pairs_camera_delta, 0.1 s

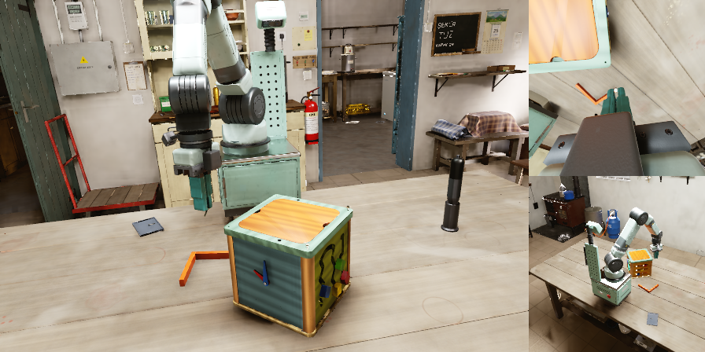R -129 57 752, 6 96 28, -47 27 -84, 6. Camera 536, -6 -94 -33

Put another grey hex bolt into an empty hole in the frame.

position x=+40 y=+0 z=-14 rotation rx=+0.0 ry=-3.9 rz=-6.2 grip=-6
